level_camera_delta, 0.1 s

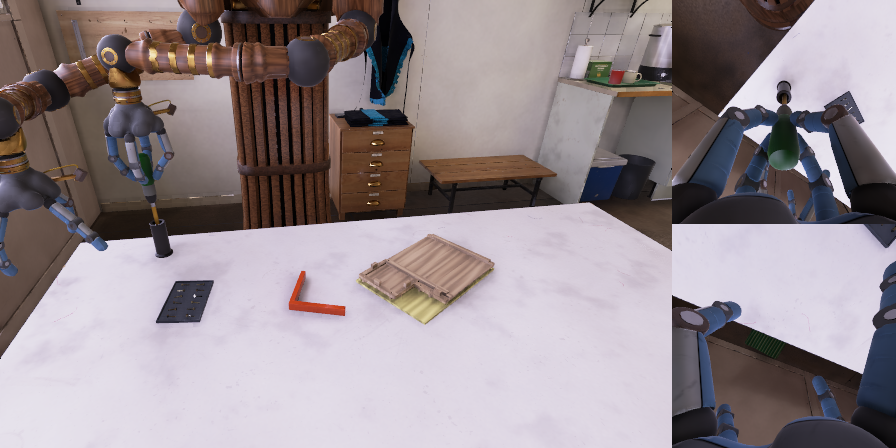R -638 477 754, 0 100 0, -15 0 -99, 153, tips 0 -89 179, 146 0 157, 0 84 179, -146 0 158. L -481 388 961, 0 100 0, 98 0 19, 30, tips 0 25 178, 25 0 178, 0 -24 178, -24 0 178. Base. Camera 629, 1 48 88, 100 -1 0

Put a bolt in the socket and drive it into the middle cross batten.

R524507501500464500483t500508500i500500500m500489500r500500500 L508463499500500500485t501473483i459500471m500538473r538502474 B500500500
